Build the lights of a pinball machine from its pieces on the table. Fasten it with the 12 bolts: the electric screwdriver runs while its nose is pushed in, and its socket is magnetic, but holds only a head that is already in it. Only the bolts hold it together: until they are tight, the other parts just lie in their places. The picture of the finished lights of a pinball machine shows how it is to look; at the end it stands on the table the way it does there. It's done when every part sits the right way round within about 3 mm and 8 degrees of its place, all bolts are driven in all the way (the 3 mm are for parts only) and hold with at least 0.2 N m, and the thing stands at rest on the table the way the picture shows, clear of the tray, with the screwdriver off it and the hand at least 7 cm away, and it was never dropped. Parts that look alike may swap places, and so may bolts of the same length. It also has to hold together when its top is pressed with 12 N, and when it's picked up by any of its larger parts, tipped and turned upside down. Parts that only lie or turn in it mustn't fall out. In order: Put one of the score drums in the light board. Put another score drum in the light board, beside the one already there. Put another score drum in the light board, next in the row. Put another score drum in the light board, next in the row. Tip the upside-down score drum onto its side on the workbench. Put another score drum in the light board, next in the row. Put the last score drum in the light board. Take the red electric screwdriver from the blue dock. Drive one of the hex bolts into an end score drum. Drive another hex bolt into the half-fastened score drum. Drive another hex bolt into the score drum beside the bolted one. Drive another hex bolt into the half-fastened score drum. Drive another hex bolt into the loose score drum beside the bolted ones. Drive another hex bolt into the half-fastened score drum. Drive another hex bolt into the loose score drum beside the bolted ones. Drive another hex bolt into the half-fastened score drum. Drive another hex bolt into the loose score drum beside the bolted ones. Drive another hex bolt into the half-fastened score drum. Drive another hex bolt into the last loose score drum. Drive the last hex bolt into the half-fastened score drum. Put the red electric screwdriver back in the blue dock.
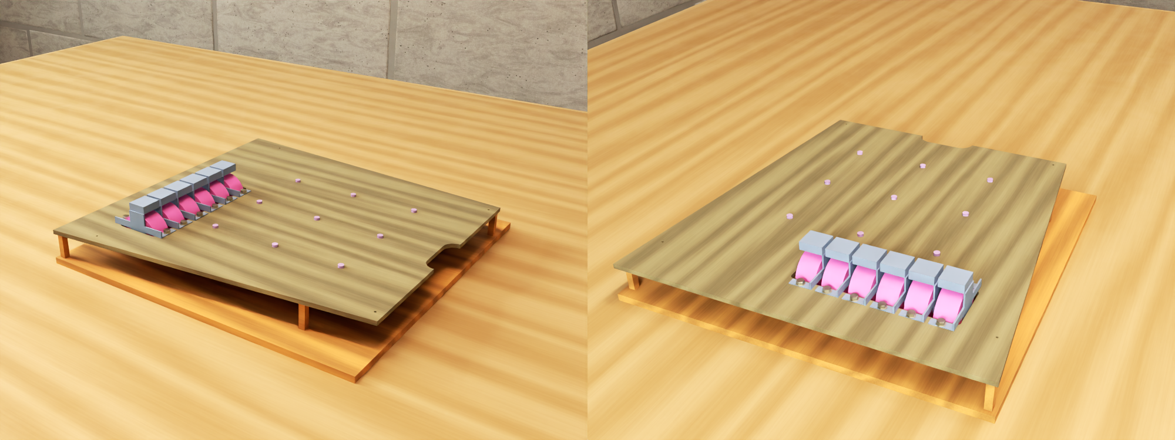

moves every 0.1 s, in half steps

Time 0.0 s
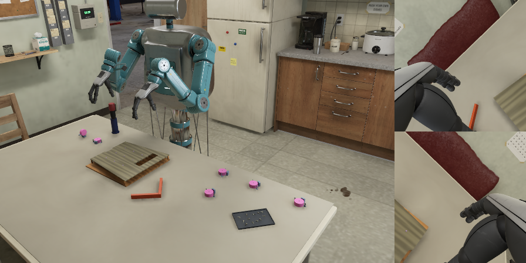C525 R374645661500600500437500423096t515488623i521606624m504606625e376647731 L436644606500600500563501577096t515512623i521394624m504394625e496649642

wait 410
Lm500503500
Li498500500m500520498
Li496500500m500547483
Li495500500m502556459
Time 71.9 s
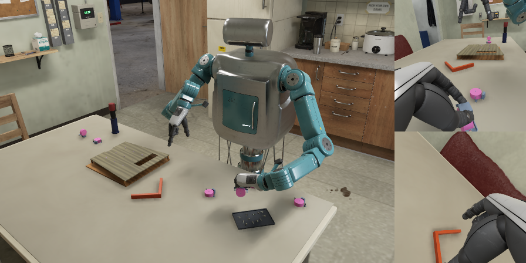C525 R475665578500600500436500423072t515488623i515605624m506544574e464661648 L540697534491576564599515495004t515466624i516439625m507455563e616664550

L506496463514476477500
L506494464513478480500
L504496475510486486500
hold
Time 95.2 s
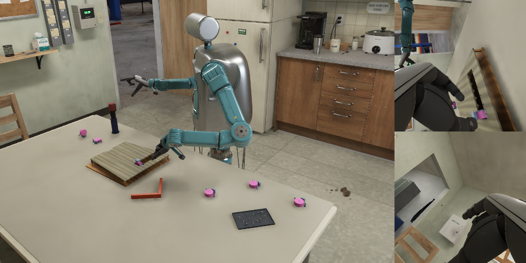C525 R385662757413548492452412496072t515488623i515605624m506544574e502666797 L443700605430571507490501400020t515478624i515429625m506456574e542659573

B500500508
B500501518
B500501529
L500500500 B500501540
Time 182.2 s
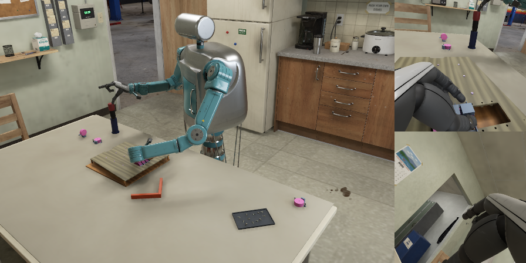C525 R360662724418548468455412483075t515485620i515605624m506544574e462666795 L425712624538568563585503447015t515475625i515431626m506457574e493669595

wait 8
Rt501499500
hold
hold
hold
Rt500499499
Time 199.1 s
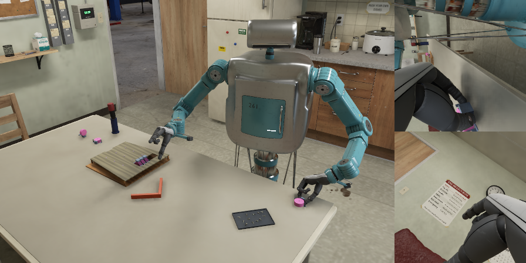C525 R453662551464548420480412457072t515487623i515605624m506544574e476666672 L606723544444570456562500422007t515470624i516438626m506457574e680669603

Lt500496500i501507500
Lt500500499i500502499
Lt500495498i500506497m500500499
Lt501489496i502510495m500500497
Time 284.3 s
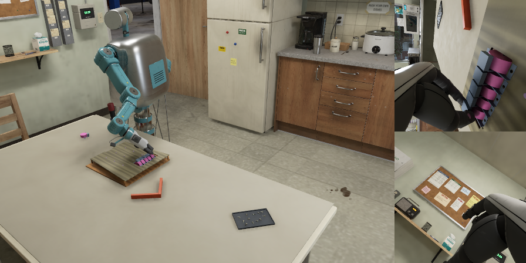C525 R309662920420548535456412520072t515487623i515605624m506544574e431666898 L432710633538579548421501562005t516468625i516440625m506456566e401656697

hold
hold
hold
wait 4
Li501505499
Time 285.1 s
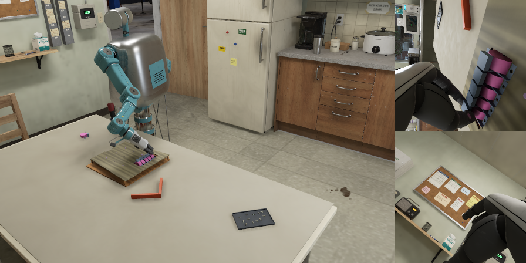C525 R309662920420548535456412520072t515487623i515605624m506544574e431666898 L432710633538579548421501562005t516468625i516440625m506456566e401656697

hold
hold
hold
hold
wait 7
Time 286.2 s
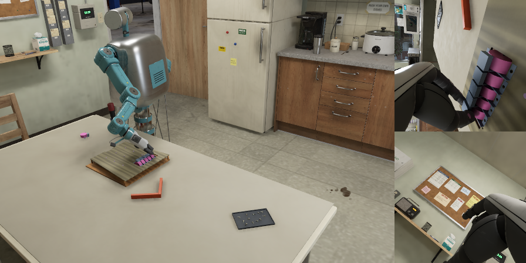C525 R309662920420548535456412520072t515487623i515605624m506544574e431666898 L432710633538579548421501562005t516467625i516439626m506456566e401656697

L500500500500502500500
L500504502498506498500
L500506502498506498500
L500506502
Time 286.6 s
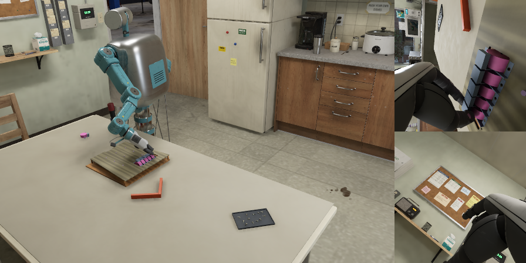C525 R310662921420548535456412520072t515487623i515605624m506544574e431666898 L432711633540579546423502564005t516467625i516439626m506456566e402657698

hold
hold
Lt501495498
hold
hold
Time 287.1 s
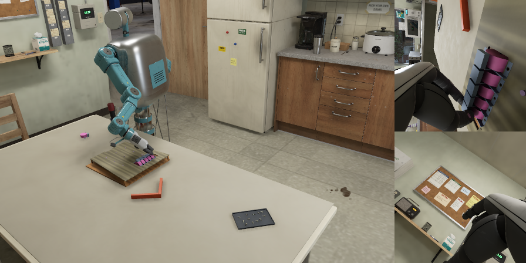C525 R309662920420548535456412520072t515487623i515605624m506544574e431666898 L432711633540579546423502564003t516466624i516441626m506456566e402657698

Li500505498
hold
Lt499496500
hold
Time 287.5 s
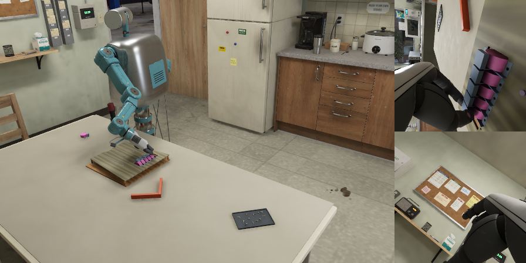C525 R309662920420548535456412520072t515487623i515605624m506544574e431666898 L432711633540579546423502564002t516466624i516442625m506456566e402657698

Lt499496499
Lt500496499
Lt501496499
hold
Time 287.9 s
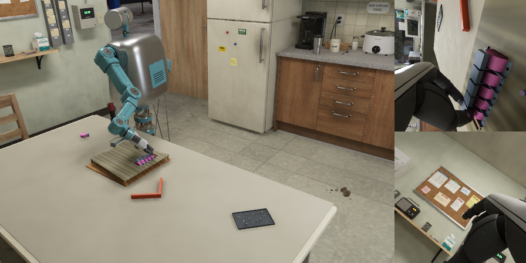C525 R309662920420548535456412520072t515487623i515605624m506544574e431666898 L432711633540579546423502564001t515465624i516442625m506456566e402657698

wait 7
Lt500499500i500501500
Lt500501500i500499500
Lt500501500i500499500
Lt500502500i500498500
Lt500503500i500497500
Lt500506500i499495500m500500501
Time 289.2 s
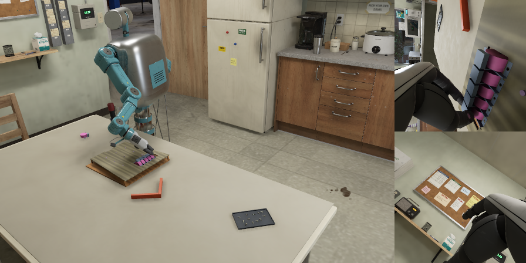C525 R309662920420548535456412520072t515487623i515605624m506544574e431666898 L432711633540579546423502564005t515468624i516440625m506456566e402657698

Lt500506500i499494500m500501504
Li500495500m500500506
Lm500500506
Lt500501500i500498500m500500504
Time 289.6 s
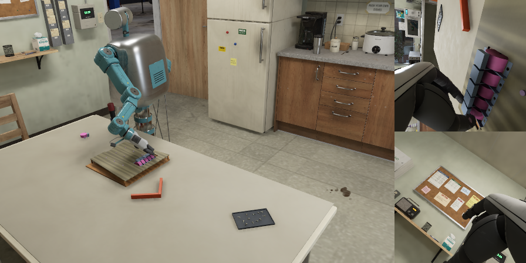C525 R309662920420548535456412520072t515487623i515605624m506544574e431666898 L432711633540579546423502564013t515473624i515434625m506456571e402657698

hold
Lm500500501
Lm500500501
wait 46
Rt500503501i500495501
R497506484501494494500t500509502i500488502 L500490498
R493514461502486486500t500514502i500484502 L495476493
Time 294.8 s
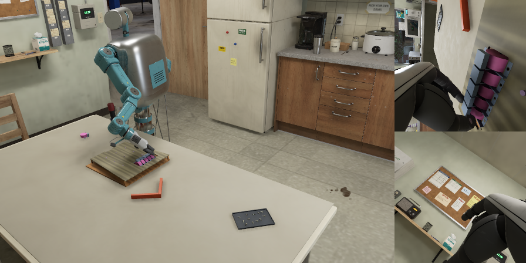C525 R309662919420549534455413519066t515490623i515600625m506544574e431665899 L432711633540579546423502564014t515474624i515432625m506456574e402657698

R491522445504480477500t500513501i500486500 L492462491
R489526437504476473500i500489500 L490452491500502500500
R489530435503474471500i500490500 L472454491500510502500
R489532435503474471500t500502498i500488500 L443466487499522506500
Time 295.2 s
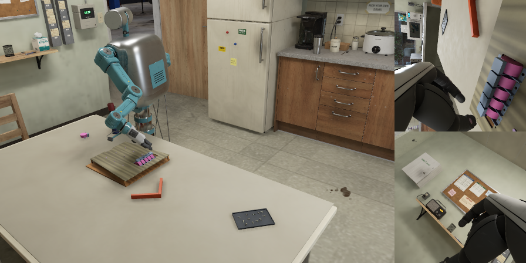C525 R307668906426563523437423508044t515504625i515583626m506544574e429655910 L429702631541580544425501567014t515474624i515432625m506456574e404654698

R489530435505474471500t500508499i500488500 L422480483500532510500
R491528433505474471500t500511500i500495500 L416490482500534510500
R491528433503474471500t500511500i500496500 L412494481498534511500
R489528435503474471500t500511500 L407494479498534512500
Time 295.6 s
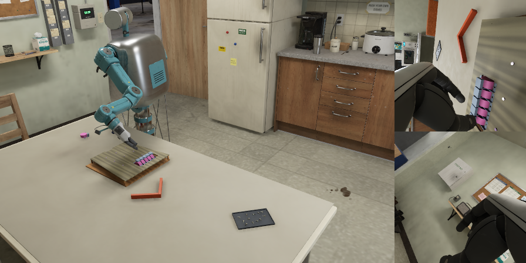C525 R305675893436575514424436494031t515512624i515574626m506544574e421648917 L414699627545582535441498581014t515474624i515432625m506456574e404656699

R487526433503474471500t500499500i500497500 L407492479500536512500
R486526429503474471500t500503500i500493499m500500499 L409492479500536510500
R488526429503474471500t501507499i501489498m500500497 L411494479498534511500
R489526433503474471500t501513498i501488497e430484506 L413494480498534512500
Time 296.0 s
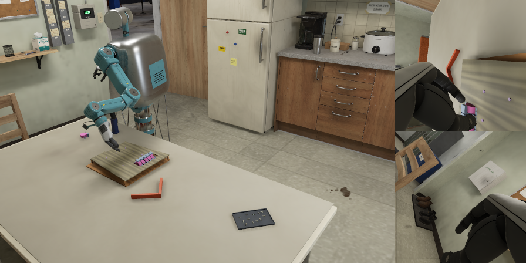C525 R303682876453588505414456475021t515519624i516566625m506544573e408645919 L392697622545587520468495595014t515474624i515432625m506456574e400657698

R487526433503474471500t500502500i499505501m500499500 L416494482498536512500
R486526431503474471500t500499501m500500502 L416494482498536512500
R486528431501474471500t499497501 L413496488498534512500
R486530431503474471500 L411498499498534512500
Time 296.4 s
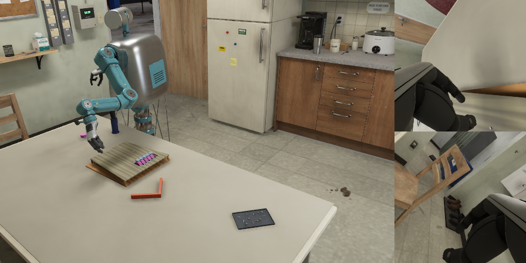C525 R300688861472596500413475458019t515522624i515570626m506543573e391643918 L373696618541591508494494600014t515474624i515432625m506456574e397658696

R486530431504474473500m500500501 L405498514498534512500
R486530431504474473500 L403498525496532515500
R487528435504476473500 L401500527496532515500e489512504
R488524441502480475500 L403502525498532514500
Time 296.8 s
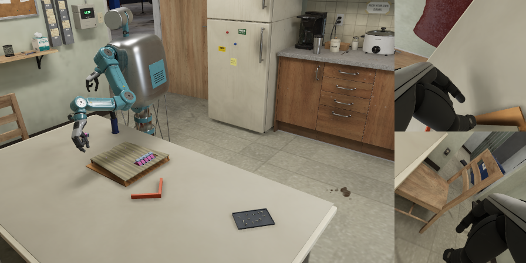C525 R298695847493600499419494441020t515522624i515571626m506543574e374643911 L352696622533594496519497598014t515474624i515432625m506456574e394661696

R493516459501486484500 L403500527498532514500
L402498531496532515500
R500500498 L404496531496532515500
L404498531498532514500
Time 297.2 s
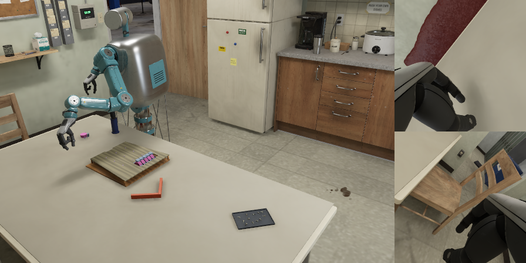C525 R298697842500600500423500436020t515522624i515571626m506543574e368643907 L330696628521597488542503591014t515474624i515432625m506456574e390664696

L401500529498532514500
L401500527496532515500
L404500531496530515500e474504492
L408502534498530514500
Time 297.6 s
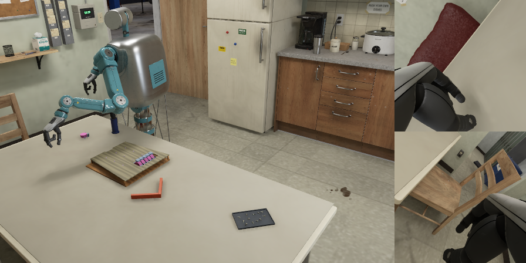C525 R298697841500600500423500436020t515522624i515571626m506543574e368643907 L309695634507598482561510579014t515474624i515432625m506456574e383666695

L414502543497532517500
L421502558497532519500
L428502567497530519500
L435502570497528519500
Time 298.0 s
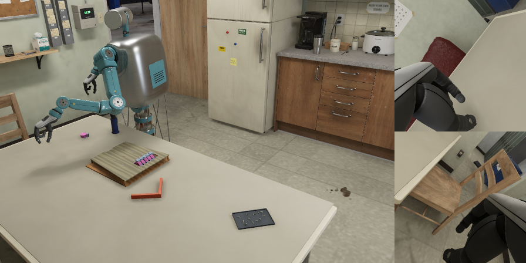C525 R298697842500600500423500436020t515522624i515571626m506543574e368643907 L291696646491598480576520562014t515474624i515432625m506456574e380668697

L435502574497528519500
L432502576499530520500
L432500576499530520500
L433498574497528519500
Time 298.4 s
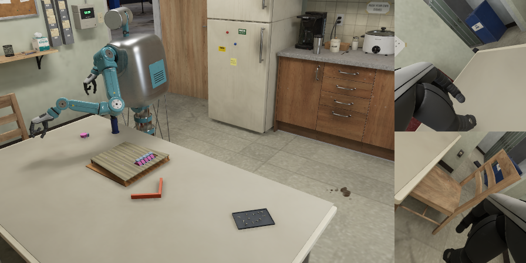C525 R298697842500600500423500436020t515522624i515571626m506543574e368643907 L276696662473595483584532545014t515474624i515432625m506456574e378672700

L433498574497528519500
L433500574497530521500
L435500574499530520500
L437500573499528518500
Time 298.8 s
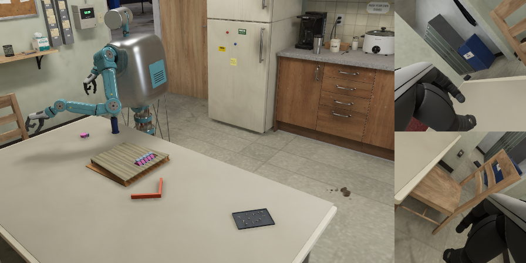C525 R298697841500600500423500436020t515522624i515571626m506543574e368643907 L261695679457589488586545526014t515474624i515432625m506456574e373674702

L446492578499528520500
L457480584500528522500
L470466586500528524500
L482456586502526524500
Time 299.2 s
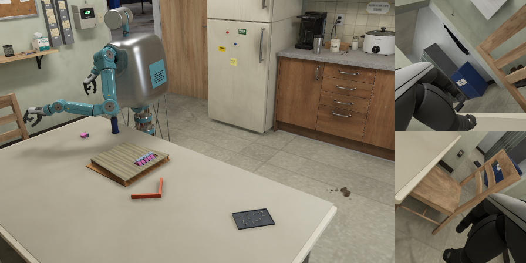C525 R298697842500600500423500436020t515522624i515571626m506543574e368643907 L251691697442581498581558508014t515474624i515432625m506456574e370674702

L490452585502524522500
L494452586502524522500
L495454588504524524500
L493454588504524524500
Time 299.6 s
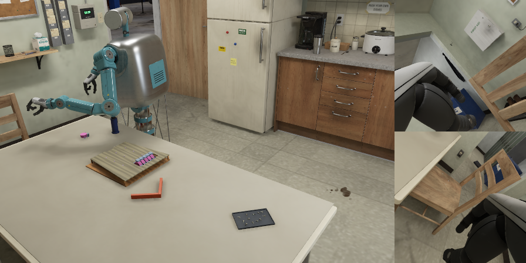C525 R298697842500600500423500436020t515522624i515571626m506543574e368643907 L249680716430570510570571496014t515474624i515432625m506456574e370674701

L492452586502526524500
L492450586502526522500
L492452586504524522500
L492452585502524524500
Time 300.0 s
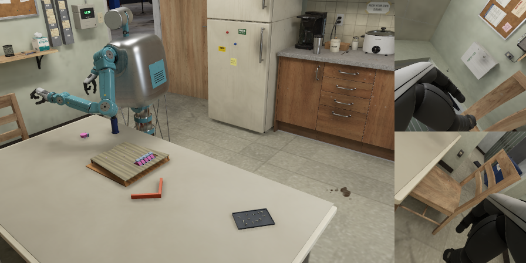C525 R298697841500600500423500436020t515522624i515571626m506543574e368643907 L247669735422557525556582486014t515474624i515432625m506456574e366674700

L494456574502522522500
L494462560503518516500
L496476537502512510500
L498490514
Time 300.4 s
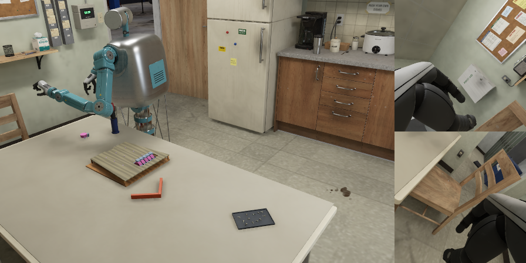C525 R298697842500600500423500436020t515522624i515571626m506543574e368643907 L246661749419547536543588481014t515474624i515432625m506456574e360673698

L500498502
hold
hold
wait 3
B500500503
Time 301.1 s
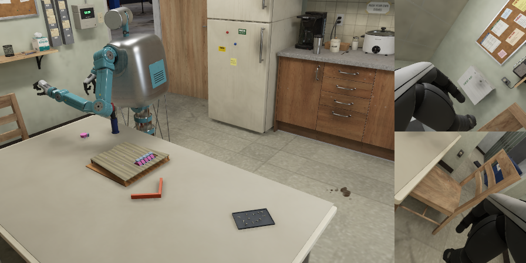C525 R298697841500600500423500436020t515522624i515571626m506543574e368643907 L246661749419547536543588481014t515474624i515432625m506456574e359673698

B499501510
B499501519
B499501529
B498502538
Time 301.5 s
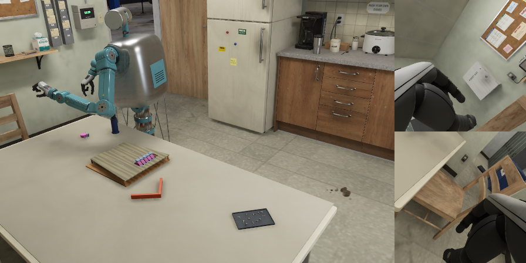C525 R294697834500600500427500431020t515522624i515571626m506543574e362643905 L250661738417547530544588484014t515474624i515432625m506456574e365673696

B497502545
B497502552
B497503559
B496503566
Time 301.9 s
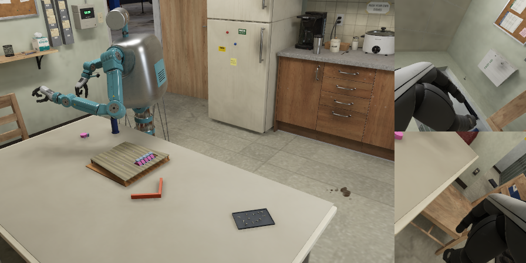C525 R289697814500600500440500420020t515522624i515571626m506543574e345642896 L261661712413547516546588491014t515474624i515432625m506456574e381673690

B496503570
B496504574
B496504577
B496504579
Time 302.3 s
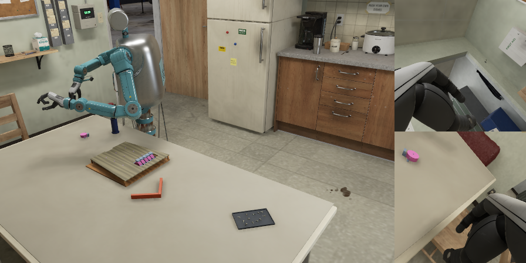C525 R288697786500600500460500408020t515522624i515571626m506543574e324642879 L284661680412547495547588502014t515474624i515432625m506456574e405673686

B495503580
B495503579
B496504578
B496504575
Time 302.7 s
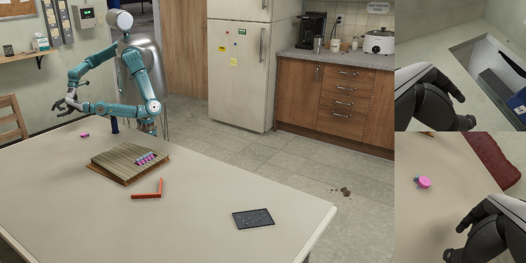C525 R294697757500600500484500401020t515522624i515571626m506543574e306642856 L316661653416547474545588514014t515474624i515432625m506456574e432673689

B496503572
B496503567
B497503562
B497503556
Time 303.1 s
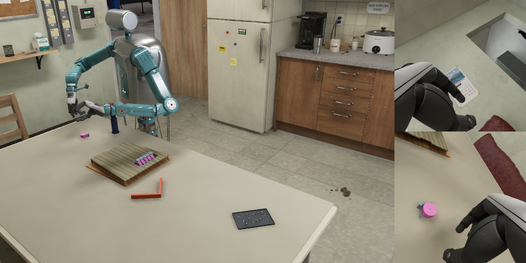C525 R304697735500600500504500400020t515522624i515571626m506543574e295642833 L346661638422547458541588522014t515474624i515432625m506456574e453673696

B497502549
B498502541
B498501532
B499501523
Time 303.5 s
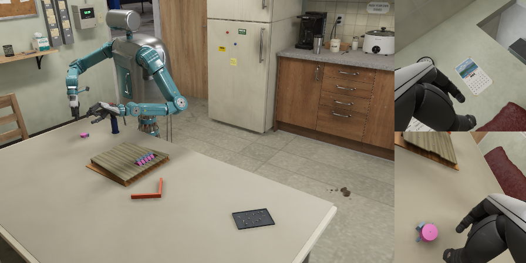C525 R311697723500600500516500401020t515522624i515571626m506543574e291642818 L365661632428547449538588527014t515474624i515432625m506456574e466673703

B499501515
hold
hold
hold
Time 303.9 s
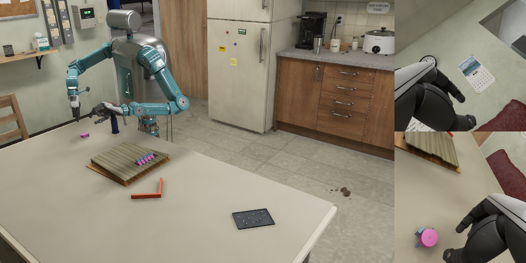C525 R313697721500600500518500402020t515522624i515571626m506543574e291642815 L368661631429547447538588528014t515474624i515432625m506456574e468673705

hold
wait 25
Rt500499500
R505512495t500494500i500506500
R514528485500502500500t500492500i500508500
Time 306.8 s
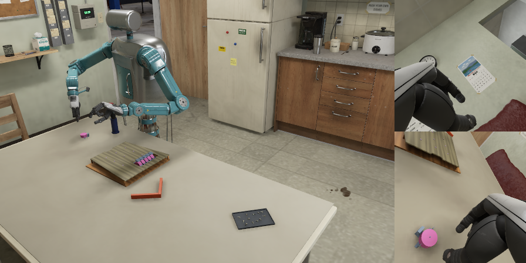C525 R313698721500600500517500402021t515521624i515572626m506543574e291643815 L368661631429547447538588528014t515474624i515432625m506456574e468673705

R523548478500504500500
R526560473500506500500
R521558480
R510548490
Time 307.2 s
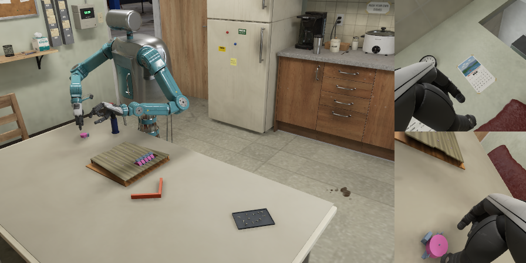C525 R318709716500600500514500401031t515515624i515579626m506543574e295650809 L368661631429547447538588528014t515474624i515432625m506456574e468673705

R502530498
hold
R500502500
hold
hold
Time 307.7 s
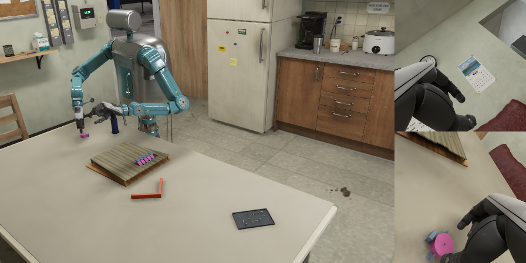C525 R318713715500600500514500401031t515515624i515579626m506543574e297652809 L368661631429547447538588528014t515474624i515432625m506456574e468673705

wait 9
R500508500
R500522498
R502532498
R500532498
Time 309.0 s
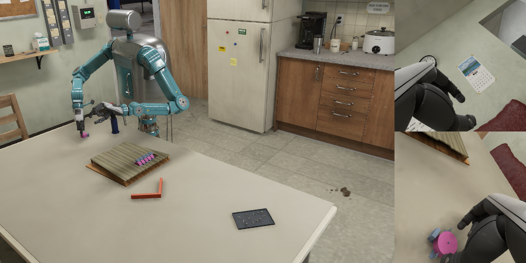C525 R318717715500600500514500401031t515515624i515579626m506543574e298653808 L368661631429547447538588528014t515474624i515432625m506456574e468673705

R500528498
R500522498
R500514500
hold
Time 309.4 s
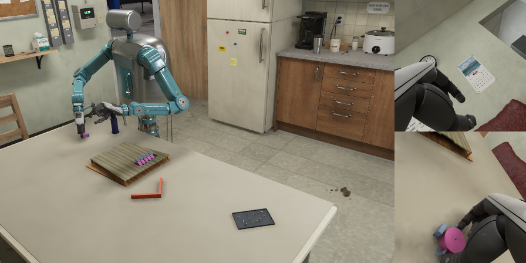C525 R318722715500600500514500401031t515515624i515579626m506543574e300655807 L368661631429547447538588528014t515474624i515432625m506456574e468673705

hold
Rt500505500i500495500
Rt500506500i500494500
Rt500506500i500494500
Rt500505500i500493500
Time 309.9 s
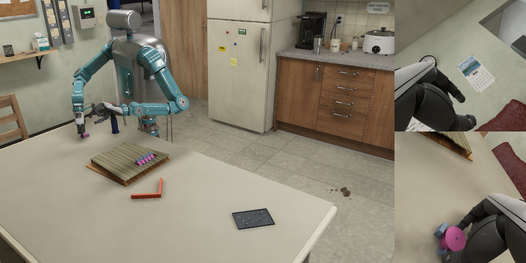C525 R318722715500600500514500401024t515520624i515574626m506543574e300655808 L368661631429547447538588528014t515474624i515432625m506456574e468673705

Rt500504500i500493500
Rt501500500i500497499
Rt501505499i501493498m500500499
Rt501511498i502489497m500500497
